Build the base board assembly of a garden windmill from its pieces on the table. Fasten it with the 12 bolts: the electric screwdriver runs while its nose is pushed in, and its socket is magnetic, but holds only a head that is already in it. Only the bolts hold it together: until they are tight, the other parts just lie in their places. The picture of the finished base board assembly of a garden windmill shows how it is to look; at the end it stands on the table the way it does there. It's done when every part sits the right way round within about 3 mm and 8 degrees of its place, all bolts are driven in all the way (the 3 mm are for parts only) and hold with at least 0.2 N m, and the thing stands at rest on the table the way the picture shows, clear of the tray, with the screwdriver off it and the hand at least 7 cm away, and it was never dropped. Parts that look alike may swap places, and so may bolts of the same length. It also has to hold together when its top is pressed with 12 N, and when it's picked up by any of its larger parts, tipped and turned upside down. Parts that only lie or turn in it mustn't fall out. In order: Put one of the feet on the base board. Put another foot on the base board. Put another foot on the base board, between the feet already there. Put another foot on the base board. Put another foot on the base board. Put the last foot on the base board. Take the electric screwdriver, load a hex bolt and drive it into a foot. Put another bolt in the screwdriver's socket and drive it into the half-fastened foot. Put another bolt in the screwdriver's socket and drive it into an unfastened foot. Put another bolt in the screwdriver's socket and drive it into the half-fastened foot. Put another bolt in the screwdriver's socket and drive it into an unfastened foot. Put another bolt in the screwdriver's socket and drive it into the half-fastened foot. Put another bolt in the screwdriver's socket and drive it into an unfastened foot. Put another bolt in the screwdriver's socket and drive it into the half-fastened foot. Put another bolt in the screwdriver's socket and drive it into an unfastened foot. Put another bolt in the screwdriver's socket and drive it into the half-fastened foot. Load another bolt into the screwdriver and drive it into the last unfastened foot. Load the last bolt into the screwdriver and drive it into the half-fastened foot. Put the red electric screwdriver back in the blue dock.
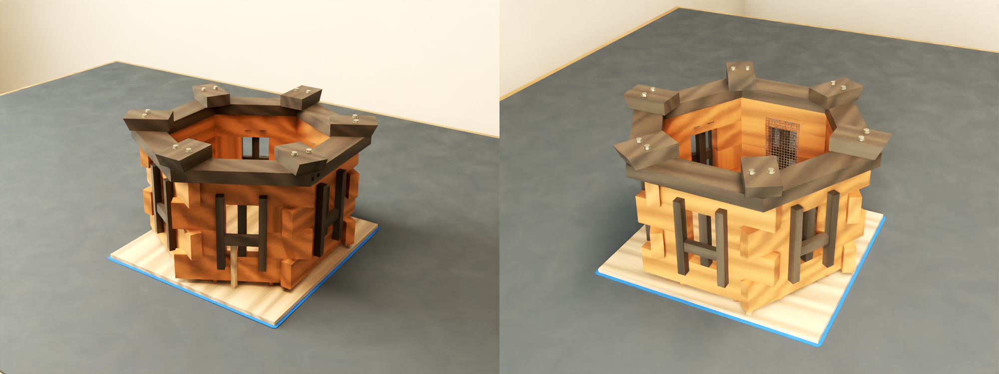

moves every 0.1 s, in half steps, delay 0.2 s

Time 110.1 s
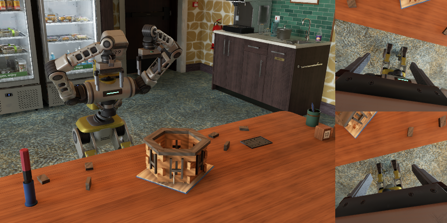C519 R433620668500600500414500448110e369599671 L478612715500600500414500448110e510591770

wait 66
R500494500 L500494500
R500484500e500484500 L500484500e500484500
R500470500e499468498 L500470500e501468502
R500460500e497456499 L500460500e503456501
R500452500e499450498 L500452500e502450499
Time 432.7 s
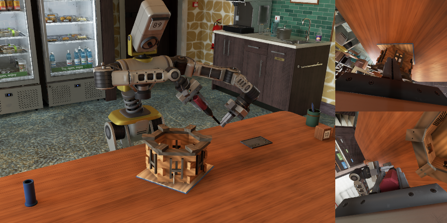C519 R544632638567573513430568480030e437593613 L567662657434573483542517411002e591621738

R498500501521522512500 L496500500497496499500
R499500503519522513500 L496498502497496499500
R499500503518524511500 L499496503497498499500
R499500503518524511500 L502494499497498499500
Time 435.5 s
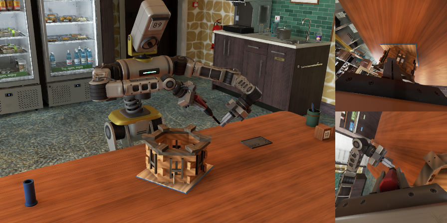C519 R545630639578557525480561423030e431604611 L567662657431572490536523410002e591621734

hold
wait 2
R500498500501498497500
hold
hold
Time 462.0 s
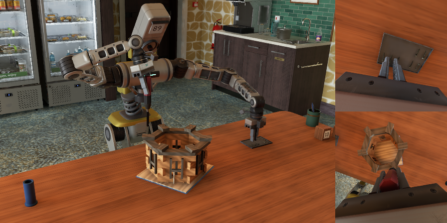C519 R482610620527595487455500411030e401583619 L618697691500600500584500555012e590625755

R500500500 L500502500e499512503
hold
hold
R500496500
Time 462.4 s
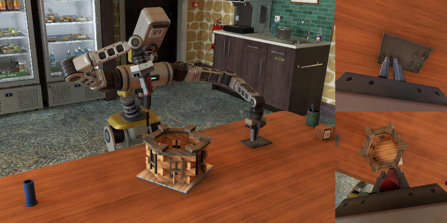C519 R482610620527595487455500411030e402586620 L618697691500600500584500555012e590628756

hold
hold
L500500500
hold
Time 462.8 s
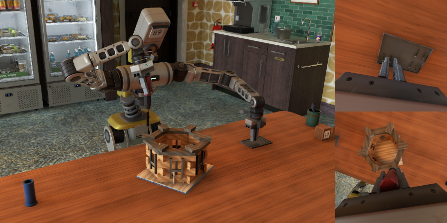C519 R482610620527595487455500411030e402586620 L618697691500600500584500555012e590629756

hold
hold
hold
hold
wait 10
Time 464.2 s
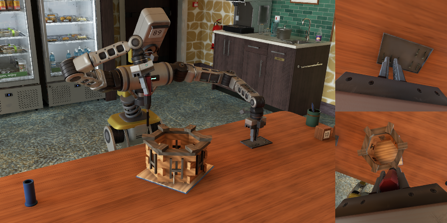C519 R482610620527595487455500411030e402586620 L618697691500600500584500555012e590629756

hold
hold
hold
hold
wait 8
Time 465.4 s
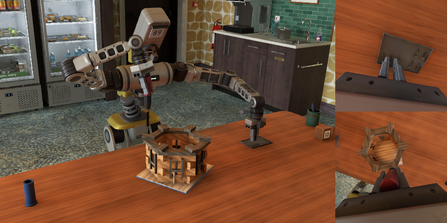C519 R482610620527595487455500411030e402586620 L618697691500600500584500555012e590629756

hold
hold
hold
hold
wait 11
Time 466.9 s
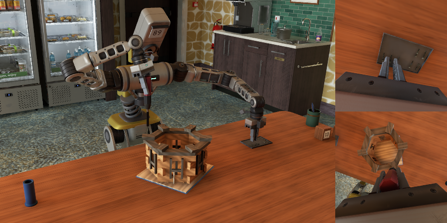C519 R482610620527595487455500411030e402586620 L618697691500600500584500555012e590629756

R500502500 L500506500
R499508503 L500514500
R499512503 L500518500
R500512500 L500518500
R500510500 L500516500
R500508500 L500514500
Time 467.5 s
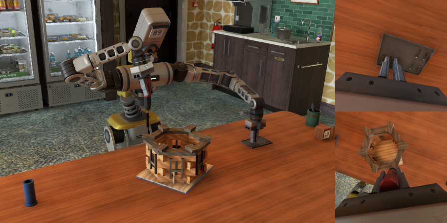C519 R482612620527595487455500411030e401587620 L618699691500600500584500555012e590630756

R500504500500506500500 L500510500
R498502501500512500500 L500508500
R498500501500514500500 L500506500
R500500500500516500500
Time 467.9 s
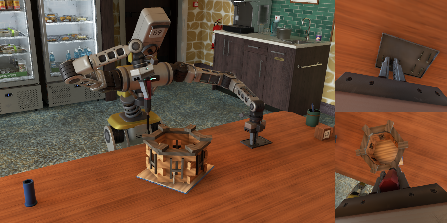C519 R482614620526595486453500412030e401588619 L618703691500600500584500555012e590631755

R502500499500516500500
R501500497500514500500
R501500497500514500500
R500500500500516500500
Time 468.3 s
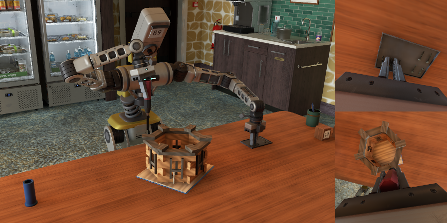C519 R482614620525595483443500418030e402587619 L618703691500600500584500555012e590631755

R499500503500516500500
R498500501500516500500
R497498499500516500500
R498498496500514500500
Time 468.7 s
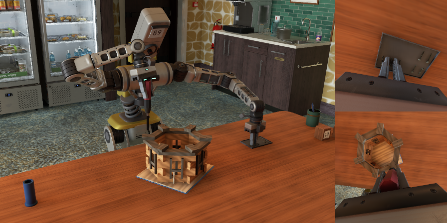C519 R482615620523595480434500425030e402586620 L618703691500600500584500555012e590631755

R499500498500514500500
R500502500501516502500
R500500500501510502500
hold
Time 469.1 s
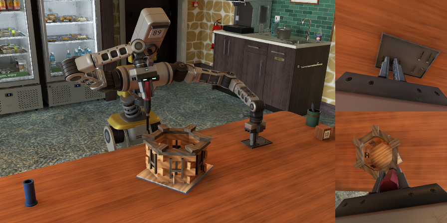C519 R482615619521595478426501433030e403585620 L618703691500600500584500555012e590631755

hold
hold
hold
hold
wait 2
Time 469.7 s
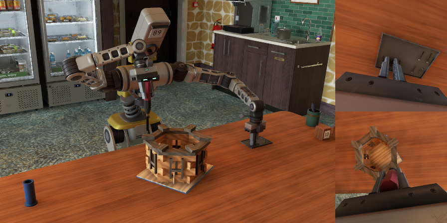C519 R481615619519596477423500436030e404585620 L618703691500600500584500555012e590631755

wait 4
R503502501 L500504500500500500488
R503510501e497498503
R502516499
R500510500
R500508500
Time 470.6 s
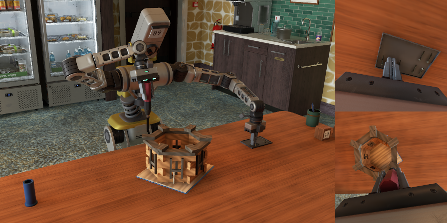C519 R482617619519596477423500436030e403585620 L618703691500600500584500555001e590631755

R501508502
R501510502
R500514500
R500516500
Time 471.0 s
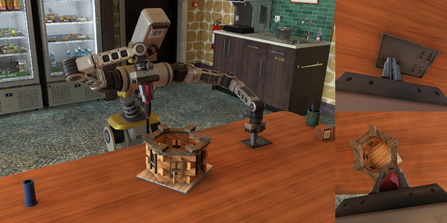C519 R482619619519595477423500436030e403585620 L618703691500600500584500555002e590631755

hold
hold
hold
hold
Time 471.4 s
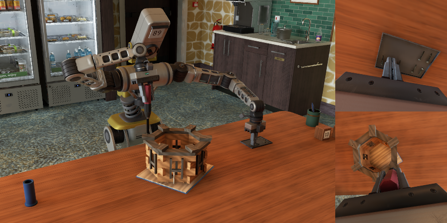C519 R482619619519595476423500436030e403586620 L618703691500600500584500555002e590631755

hold
hold
hold
L501500502
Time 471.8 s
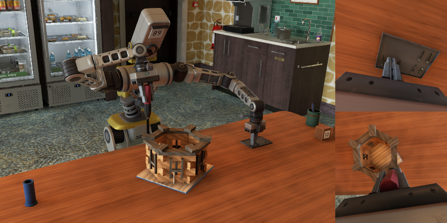C519 R482619619519595477423500436030e403586620 L618703691500600500584500555002e590631755

R502510499 L501494502
L500484500500498500500
L498474496498494501500
L494470496499482503500
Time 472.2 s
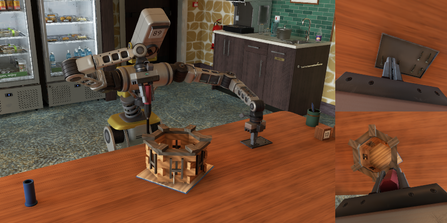C519 R482620619519595477423500436030e403586620 L618702691500600500584500555002e590631755

R500510500 L490472493498472505500
L487476491498460505500
L483478488497450508500
L483480486497446508500
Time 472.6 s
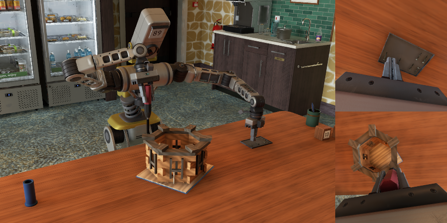C519 R482620619519595477423500436030e403586620 L617696690498600498573503568002e590630756

R500510500 L483484488498444510500
L483484488499444512500
L481484487501444511500
L480486485501444511500
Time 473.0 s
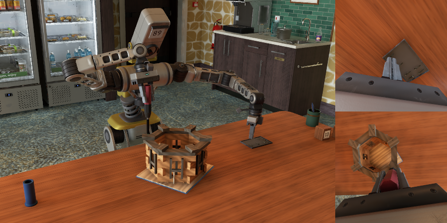C519 R482620619519595477423500436030e403586620 L613692688493600495539508592002e590629757

R500510500 L480486485501444511500e502492499
L481486487503444512500
L478484486503444512500
L477486484504444514500
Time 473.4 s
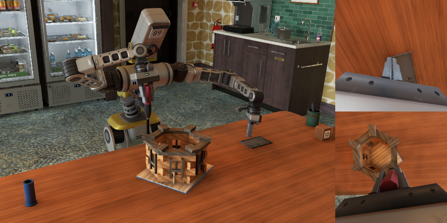C519 R482620619519595477423500436030e403586620 L609688685488599491496509600002e590628757

R500510500 L481486487504444514500
L481488487505444515500
L479488488505446515500
L478488486507446515500
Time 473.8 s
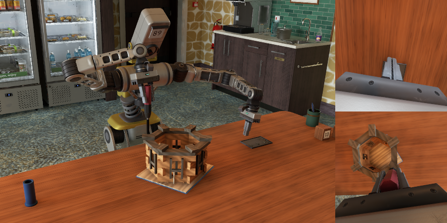C519 R482620619519595477423500436030e403586620 L604685682483598487454503589002e590628757

R500510500 L480486485507446515500
L479486483508446516500
L478486486508446518500
R500510500 L478488486508446518500
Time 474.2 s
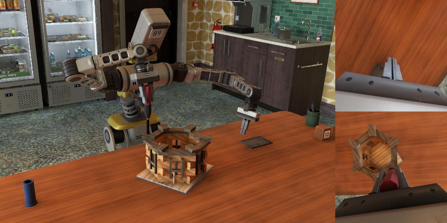C519 R482620619519595477423500436030e403586620 L599682679478596484422492562002e591628756

L480488485510446517500
L480488485511446519500e501492497
L478486486511446519500
R500510500 L480486485511448519500
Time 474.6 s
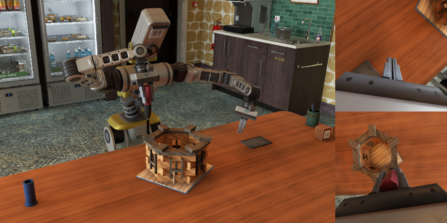C519 R482620619519595477423500436030e403586620 L594679675472594480406477525002e591628756

L477488484514448520500
L477488484514448520500
R500510500 L478488486514448520500
L478488486514448522500
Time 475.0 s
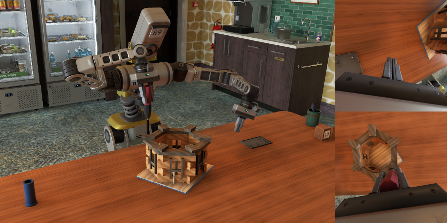C519 R482620619519595477423500436030e403586619 L589676672467592477409463483002e591627755

L479488483515450524500
L479488483515450524500
R500510500 L480488485517450523500
L478488486517452523500
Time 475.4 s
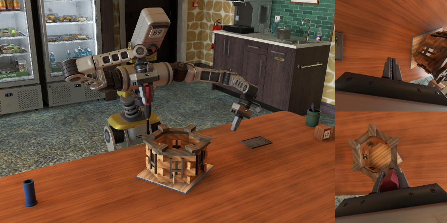C519 R482621619519595477423500436030e403586619 L585673669462588473430453446002e591627754

L477486484517452523500
L480486485518452525500
R500510500 L480488485521452526500
L480488485521452526500
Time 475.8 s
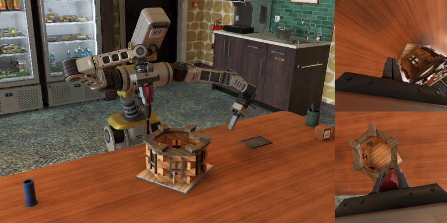C519 R482621619519595477423500436030e403586619 L580670666457585469464453419002e591628754

L478488486521452526500e503492497
L478488486521454526500
R500510500 L480486485521454528500
L480486485521454528500
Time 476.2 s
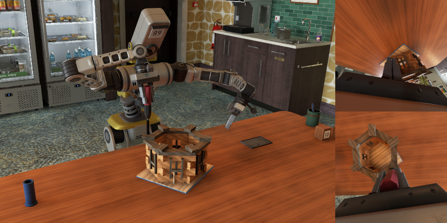C519 R482621619519595477423500436030e403586619 L575668663453581466505464407002e591627753

L480486485523456527500
L481488487522460525500
L483490488519466522500
L488494492512474517500
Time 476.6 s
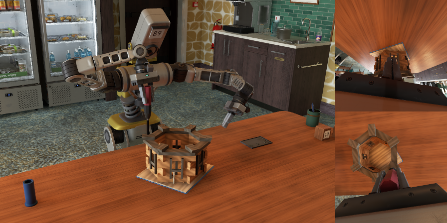C519 R482621619519595477423500436030e403587620 L571664659449577463542485411002e592627751

R500510500 L493496494509484511500
L498498496505492506500
hold
L500500500
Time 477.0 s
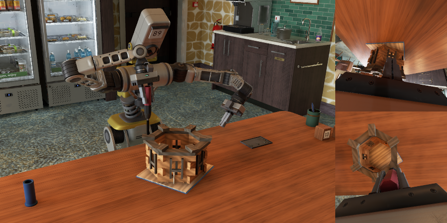C519 R482621619519595477423500436030e403587619 L568663658446575461558499418002e592627751

hold
hold
hold
hold
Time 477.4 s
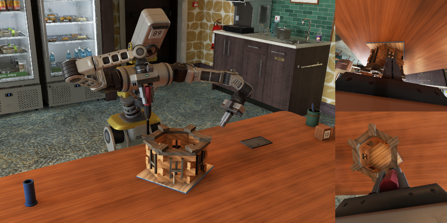C519 R482621619519595477423500436030e403587619 L568663658446575461558499419002e592627751

hold
R500506500
R500502500
R500496500
R503488501502502499500
R510478502503502497500
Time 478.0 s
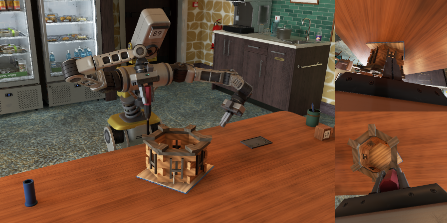C519 R482620619519595477423500436030e403586620 L568663658446575461558499419002e592627751

R522464505506502493500
R535466510509504487500
R548474513510508484500
R556482516514508483500e528488498
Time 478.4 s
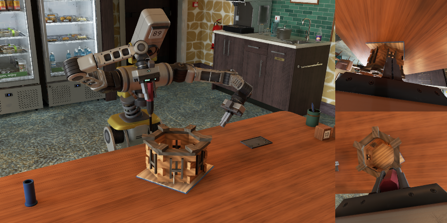C519 R485615620522595480422505438030e405585620 L568663658446575461558499419002e592627751

R561488518516508482500
R563494517515510480500
R565502517515510480500
R565506517516508482500
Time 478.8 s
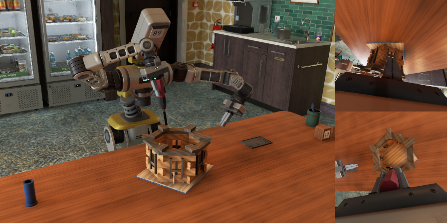C519 R498612623534593488420522444030e411583619 L568663658446575461558499419002e592626751

R566510518518508481500
R566514518518508481500
R566518520518508481500e530514493
R567522522518508481500
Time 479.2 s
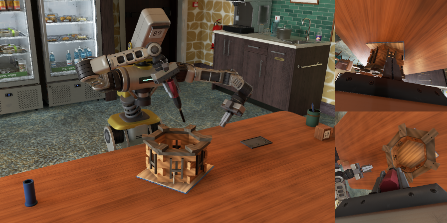C519 R513614627546589497421540454030e418585617 L568663658446575461558499419002e592627751

R565528521518508481500
R565532521518506483500
R564534524518506483500
R560534525517506485500
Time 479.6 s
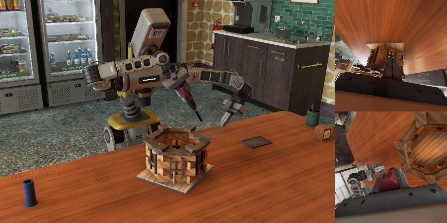C519 R528620631558581506425556465030e426590615 L568663658446575461558499419002e592627751

R550534523512504488500
R540528519509504491500e524512500
R527522516
R516514510501500497500
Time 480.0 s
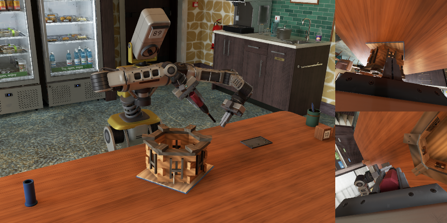C519 R540628636566574512430567475030e433596614 L568663658446575461558499419002e592627751

R507508506501500497500
R503502503 L500498500
R501500502
hold
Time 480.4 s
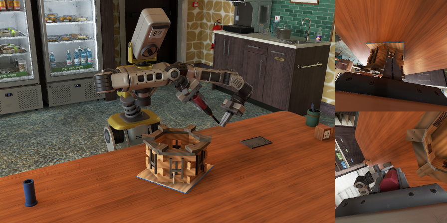C519 R544631638568572513431569477030e437597614 L568663658446575461558499419002e592627751

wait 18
L497500499
L496498500
L495496498
L497496497
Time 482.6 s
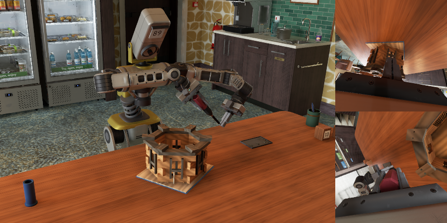C519 R544631638568573513431568477030e437597614 L568663658446575461558499419002e592627751

R500498500508510503500 L497496497500498500500
R497498499516518510500 L497498497499498498500
R497500499519522513500 L497498499497498499500
R497500499519524513500 L497500499497498499500
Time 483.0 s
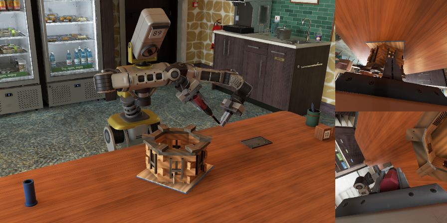C519 R544631638567573512430568481030e437597614 L567662657447575461559499419002e592626750

R498500501519524513500 L498498501497496499500
R498500501517522512500 L499496503497496499500
R498502501517522512500 L499496503497498499500
R500502500517522512500 L500496500497498499500
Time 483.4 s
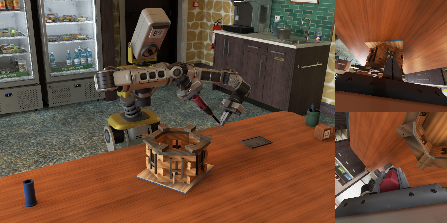C519 R543631638561578512421562503030e440595615 L567662657448575459560497420002e592626752

R501500502505506502500 L501498497500500500500
R503498501490486492500
R503498501483478486500 L497500497501502502500
R503498501483476486500 L497500499501504502500
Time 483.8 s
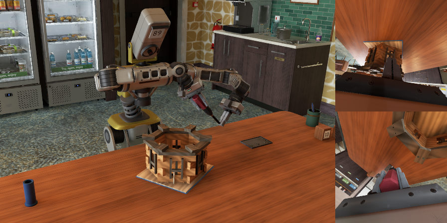C519 R543632638557581512419555518030e441593616 L567662657450575457561496421002e591626753

R503498501483476486500 L497500499501504502500
R503498501483476486500 L497498499503502501500
R501498502483476486500 L497498499503502501500
R501498502482476484500 L499498498501504502500
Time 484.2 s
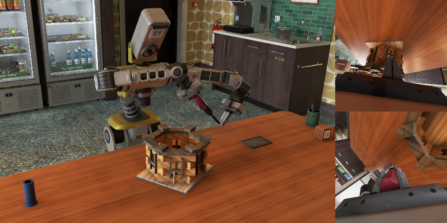C519 R543631638563577511423564496030e439595615 L567662657448575459560498420002e592626751

R503498501483476486500 L500500500502504504500
R503496503483476486500e492508497
R501496502483476486500 L500500500503502501500
R501496502483476486500
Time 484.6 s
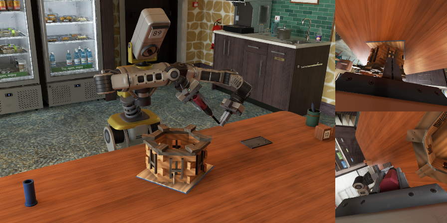C519 R544631638569572512433569473030e437598613 L567661657446575462558500418002e592627750

R501496502484476485500 L500500500503502501500
R501496502483476486500
R501496502483476486500 L498500501501502502500
R501496502485478487500 L498500501501504502500
